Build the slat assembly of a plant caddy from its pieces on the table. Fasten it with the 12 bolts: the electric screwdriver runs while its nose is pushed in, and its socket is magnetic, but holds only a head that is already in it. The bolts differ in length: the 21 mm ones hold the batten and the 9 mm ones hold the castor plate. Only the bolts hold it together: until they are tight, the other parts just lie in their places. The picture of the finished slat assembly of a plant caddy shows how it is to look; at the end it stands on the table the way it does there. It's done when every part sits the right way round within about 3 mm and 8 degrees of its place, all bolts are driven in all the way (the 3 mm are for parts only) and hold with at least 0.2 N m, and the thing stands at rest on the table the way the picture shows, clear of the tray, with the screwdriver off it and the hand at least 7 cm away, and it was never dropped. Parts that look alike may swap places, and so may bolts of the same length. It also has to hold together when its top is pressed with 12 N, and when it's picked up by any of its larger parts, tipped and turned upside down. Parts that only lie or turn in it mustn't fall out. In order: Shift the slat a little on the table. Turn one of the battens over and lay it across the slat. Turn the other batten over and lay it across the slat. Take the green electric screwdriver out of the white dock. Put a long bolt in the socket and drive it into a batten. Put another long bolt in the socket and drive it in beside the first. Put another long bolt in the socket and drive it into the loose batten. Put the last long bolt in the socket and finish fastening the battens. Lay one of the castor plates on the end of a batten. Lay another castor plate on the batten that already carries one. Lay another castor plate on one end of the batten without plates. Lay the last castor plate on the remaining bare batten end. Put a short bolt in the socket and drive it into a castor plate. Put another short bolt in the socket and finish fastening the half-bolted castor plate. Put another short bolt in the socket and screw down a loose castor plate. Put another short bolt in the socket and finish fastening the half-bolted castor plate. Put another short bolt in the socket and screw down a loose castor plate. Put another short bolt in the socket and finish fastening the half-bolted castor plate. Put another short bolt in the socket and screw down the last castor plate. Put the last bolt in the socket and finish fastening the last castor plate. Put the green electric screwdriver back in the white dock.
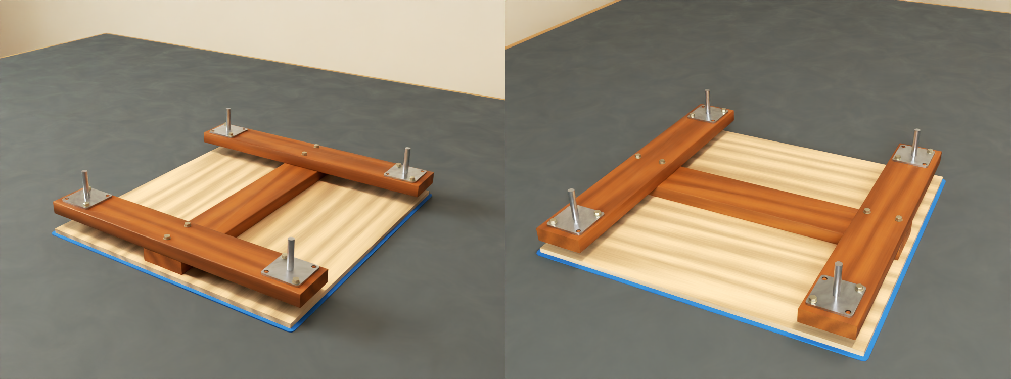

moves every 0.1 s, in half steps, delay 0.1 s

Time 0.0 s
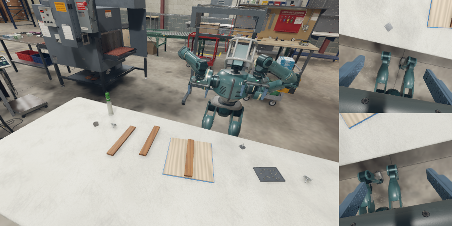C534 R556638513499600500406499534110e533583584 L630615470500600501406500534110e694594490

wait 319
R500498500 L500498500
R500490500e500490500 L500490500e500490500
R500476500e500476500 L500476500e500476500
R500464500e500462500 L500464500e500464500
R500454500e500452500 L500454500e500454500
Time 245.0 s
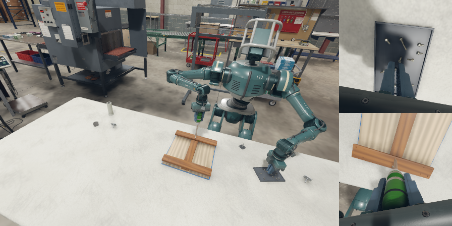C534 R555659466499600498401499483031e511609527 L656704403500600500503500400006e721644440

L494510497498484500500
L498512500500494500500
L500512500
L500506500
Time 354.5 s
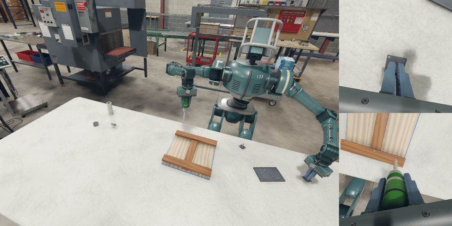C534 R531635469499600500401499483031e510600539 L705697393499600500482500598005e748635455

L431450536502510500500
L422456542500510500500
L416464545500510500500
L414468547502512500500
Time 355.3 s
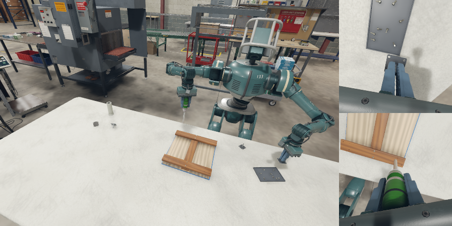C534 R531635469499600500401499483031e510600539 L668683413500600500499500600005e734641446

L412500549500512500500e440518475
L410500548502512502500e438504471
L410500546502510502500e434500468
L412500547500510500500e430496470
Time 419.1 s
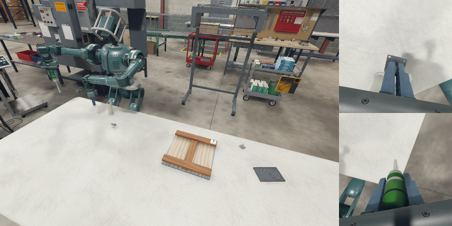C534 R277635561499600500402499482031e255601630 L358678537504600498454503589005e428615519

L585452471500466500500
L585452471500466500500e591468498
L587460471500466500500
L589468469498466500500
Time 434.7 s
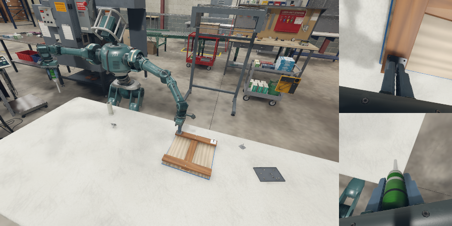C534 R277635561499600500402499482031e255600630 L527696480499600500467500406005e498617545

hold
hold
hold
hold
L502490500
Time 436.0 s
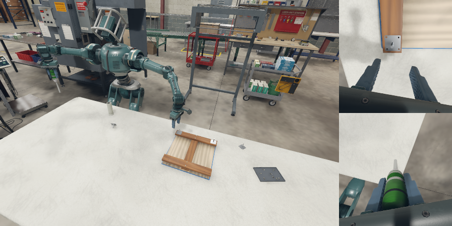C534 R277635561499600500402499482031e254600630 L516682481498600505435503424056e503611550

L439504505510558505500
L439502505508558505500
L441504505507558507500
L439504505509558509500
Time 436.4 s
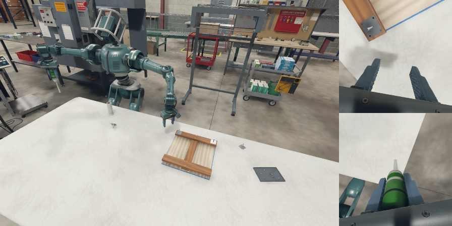C534 R277635561499600500402499482031e255601630 L503683482499599512408504461056e501611548

L439504505509558511500
L439504505509558511500
L441502505507558511500
L440502503509558513500
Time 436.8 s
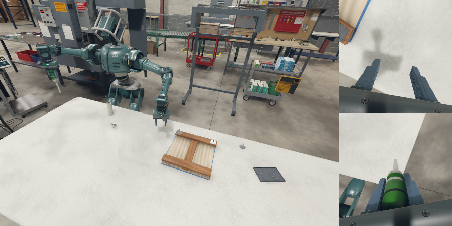C534 R277635561499600500402499482031e255601630 L490684483499598519400497506056e499612545

L442502503509558513500
L441502505509558513500
L441502507507558515500e480498480
L439502505507556517500
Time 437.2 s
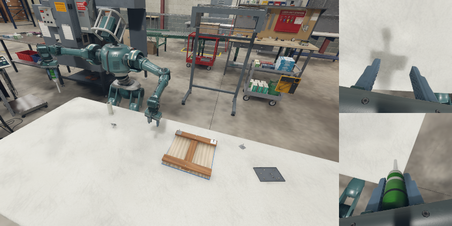C534 R277635561499600500402499482031e255600630 L477684484499597526414486548056e494612540

L439504505508556519500
L439506505508556519500
L439504505508556519500
L441502505508556519500
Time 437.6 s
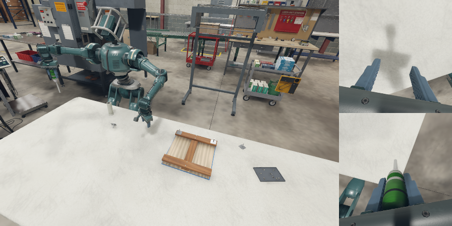C534 R277635561499600500402499482031e254599630 L463685485499595532445472579056e488614535

L441502505508556519500
L439502505508554521500e466504475
L439502505508554523500
L440500503508554525500
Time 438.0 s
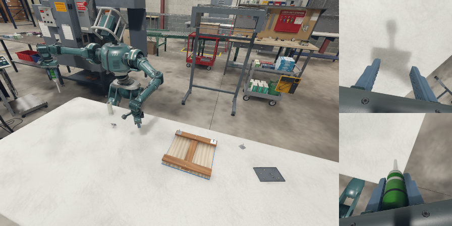C534 R277636561499600500402499482031e255600630 L449686486499592539488461591056e480616530

L439502505508552527500
L441504505508552527500
L441504505508554525500
L441504505508554525500
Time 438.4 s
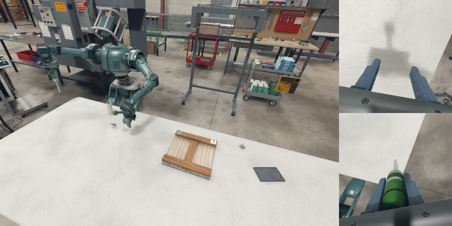C534 R277635561499600500402499482031e254600630 L436686487499589545533458584056e471619525

L441504505508552527500
L443506505508552529500e451508484
L441508505507550531500
L439508505507550533500
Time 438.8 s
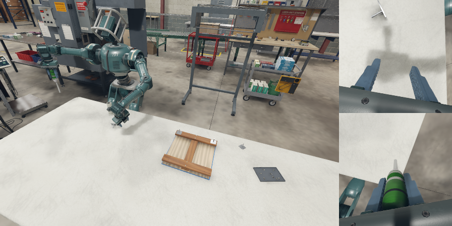C534 R277635561499600500402499482031e254600630 L422687488500586551572465560056e460622522

L439510505507550533500
L441512505507550533500
L440512503507548533500
L444512503507546531500
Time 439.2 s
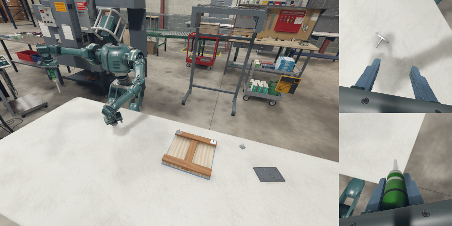C534 R277635561499600500402499482031e255600630 L409689489499582557595484526056e445626520

L453510506506540527500
L469506505504528518500
L486504501
hold
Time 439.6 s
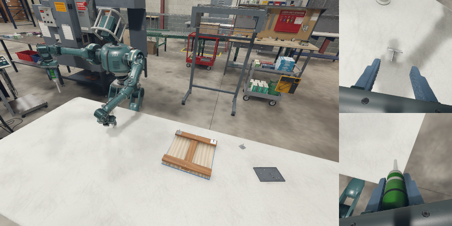C534 R277635561499600500402499482031e255600630 L400691490500580560600500500056e434628520

hold
hold
hold
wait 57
L500502502500500500463
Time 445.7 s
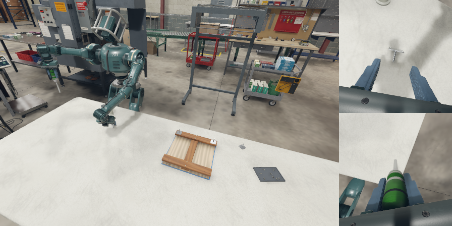C534 R277635561499600500402499482031e254600630 L400691490500580560600500500056e435627520

L499514510
L500528520500502500500
L500534524e522510504
L500532526
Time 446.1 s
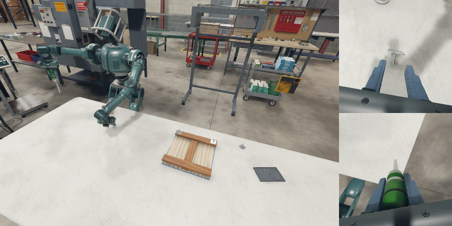C534 R277635561499600500402499482031e254600630 L400696494501580560600500499027e438630521

L500528522
L498526518
L501522516
L501518514
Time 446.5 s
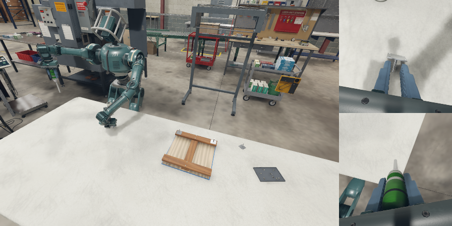C534 R277635561499600500402499482031e254600630 L399702498501580560600500499019e441632522

L501516512
L499514510
hold
hold
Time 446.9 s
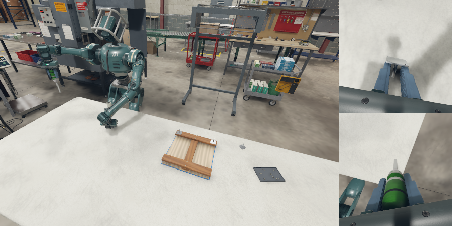C534 R277635561499600500402499482031e254600630 L399705500501580560600500499019e442634522

hold
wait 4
L500500500500500500481
hold
hold
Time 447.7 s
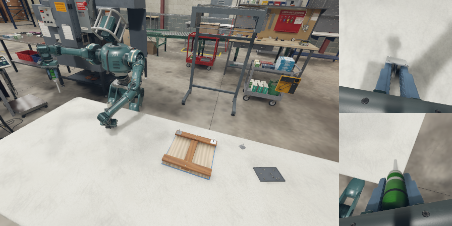C534 R277635561499600500402499482031e254600630 L399705500501580560600500499007e442634522

hold
hold
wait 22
L500496500
L500476500
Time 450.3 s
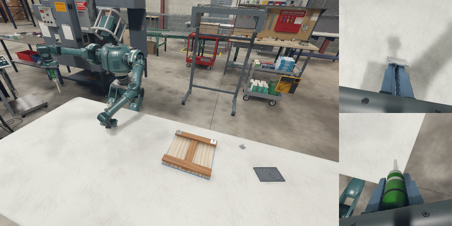C534 R277635561499600500402499482031e254600630 L399705500501580560600500499005e442634522

L500458500496500502500
L500460498483502507500
L500470498469504509500
L500482500455504514500
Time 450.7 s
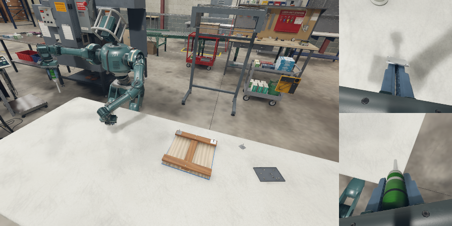C534 R277635561499600500402499482031e254600630 L399697500498587549600503497005e454629522

L500492500446506517500e593472518
L500498498444506517500
L498500496443506515500
L498500498443508515500
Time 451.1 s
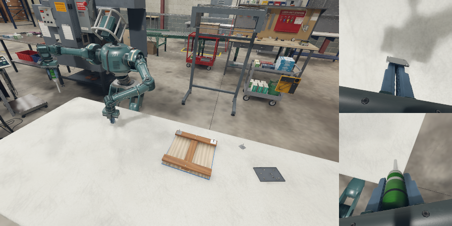C534 R277635561499600500402499482031e254600630 L399696499488599508599513489005e472624527

L498498498443508513500
L498498498443508511500
L498496496441506511500
L500494496441506511500
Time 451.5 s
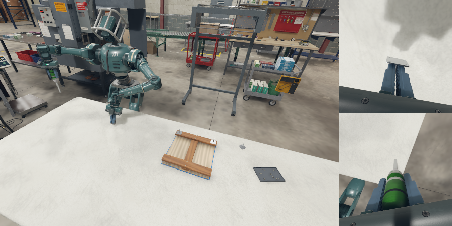C534 R277635561499600500402499482031e255600630 L399695499477589461596514476005e482625533

L500492496441506509500
L500494496439506509500
L500500498439504509500
L500512498439502507500
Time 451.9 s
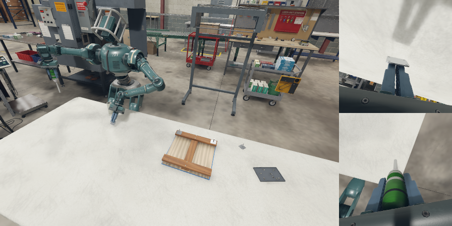C534 R277635561499600500402499482031e255600630 L399695498471566431594509468005e486632539

L500524500441502505500
L500524502453502504500
L500520504470502503500
L500516502
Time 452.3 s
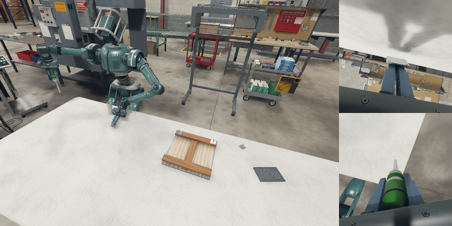C534 R277635561499600500402499482031e255600630 L399700499468538413594501465005e483643543

L500516500496500500500
L498512498
L500508500
L500504500
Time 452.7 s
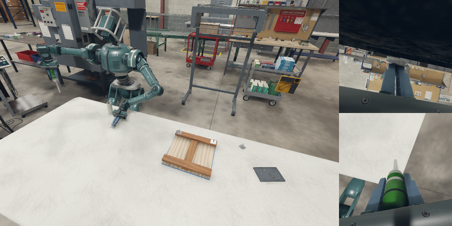C534 R277635561499600500402499482031e254600630 L399702499468536413594500465005e482645543

L500502500
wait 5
L500502500500500500519
hold
hold
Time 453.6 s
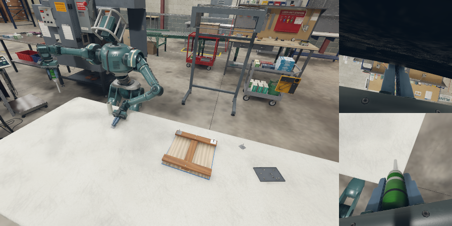C534 R277635561499600500402499482031e255600630 L399703499468536412594500466013e482646543

hold
hold
hold
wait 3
L503492506
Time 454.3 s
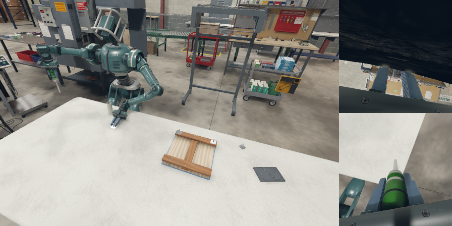C534 R277635561499600500402499482031e254600630 L399703499468536412594500466024e482646543

L507482515
L508478519e512484501
L506476519500500500533
L503472512502498504500
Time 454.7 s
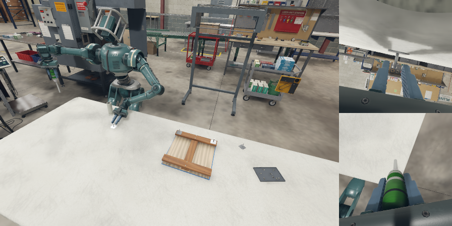C534 R277635561499600500402499482031e254600630 L400698503468536413594500465028e484643544

L502468502507496507500
L500470498519488518500
L500478498529478533500
L500484498535474539500
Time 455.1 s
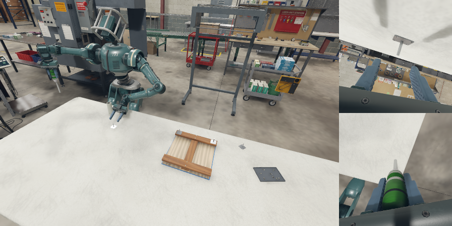C534 R277635561499600500402499482031e254600630 L401692503471545416595523479057e487640544

L500486498537474541500
L500486498539470541500
L498490500537468539500
L498494500535466535500
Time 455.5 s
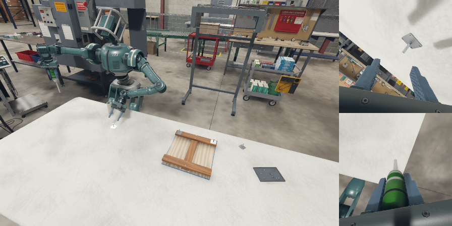C534 R277635561499600500402499482031e254600630 L401689502473558423586550507057e488638544

L500500500535464533500e495496492
L498502498535462533500
L498502498535462533500
L500502500533460531500
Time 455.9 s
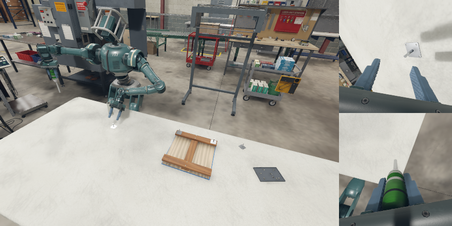C534 R277635561499600500402499482031e254600630 L400689502477572434564562545057e487638543

L502502500534456529500
L500502498532456527500
L500502498532454523500
L500502500532452523500
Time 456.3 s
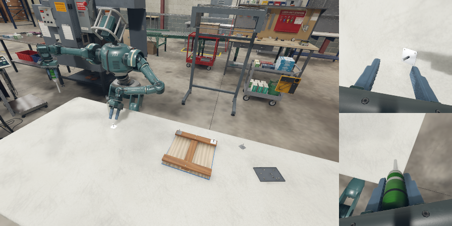C534 R277635561499600500402499482031e254600630 L401690502483584449524554580057e485639542

L500500500530452523500
L500502500528450520500
L500502500529448517500
L502500500529448513500
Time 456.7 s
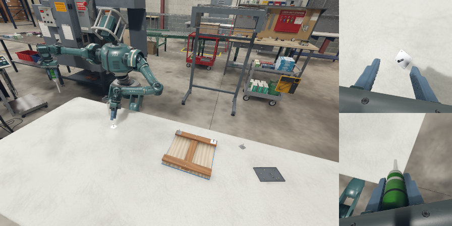C534 R277635561499600500402499482031e254600630 L401690502487591461488538592057e481642541

L500498500527448510500e477508488
L500498500525446510500
L500500500525444510500
L500500502525444508500
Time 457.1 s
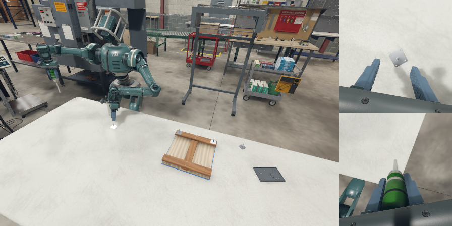C534 R277635561499600500402499482031e254600630 L401690502492597476448516584057e476645539

L500500500524444502500
L502498500522444500500
L500498500522442500500
L500500500520448498500
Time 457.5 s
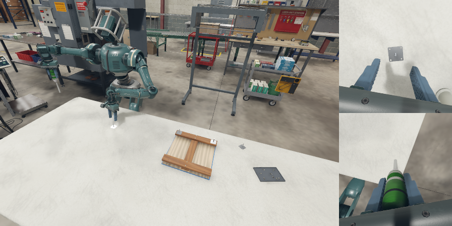C534 R277635561499600500402499482031e254600630 L401690502498600492416503554057e470648537

L500498500516456497500
L500498500510472499500
L500500500504490500500
hold
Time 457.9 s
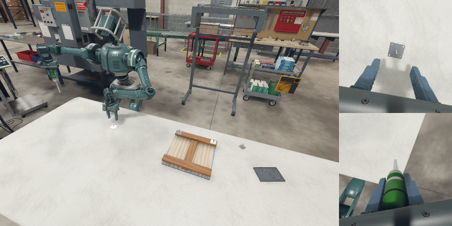C534 R277635561499600500402499482031e254600630 L401690502500600500406500535057e466649536

hold
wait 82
L500500500500500500462
L498510498
L497528494
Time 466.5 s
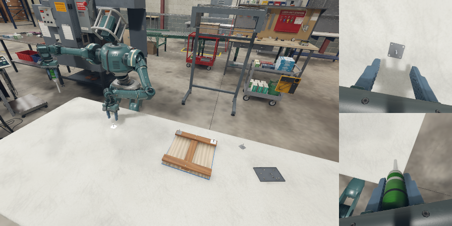C534 R277635561499600500402499482031e254600630 L401690502500600500406500535047e466649536

L497538490
L497538490
L499534494500502500500
L500528498
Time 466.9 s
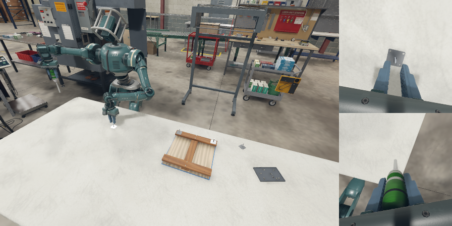C534 R277635561499600500402499482031e254600630 L400699500500600501407500536019e465651537

L502526500
L500526500
L500520500
hold
